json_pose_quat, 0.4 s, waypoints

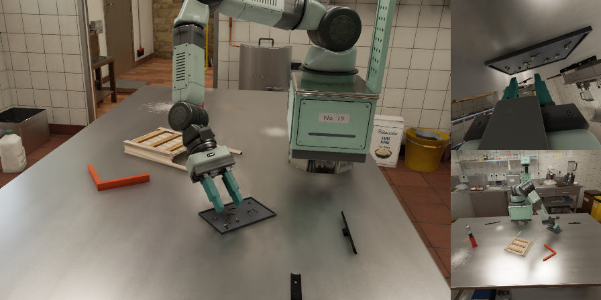R 237 380 44, -50 59 -63, -81 -58 10, 36. Camera 167 1158 469, 9 -93 -36, -99 -11 3
{"arm": {"position": [0.237, 0.380, 0.044], "rotation": [0.155, -0.794, 0.432, 0.399], "gripper": 0.036}}

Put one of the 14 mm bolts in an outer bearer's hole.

{"arm": {"position": [0.239, 0.386, 0.039], "rotation": [0.237, -0.763, 0.411, 0.439]}}
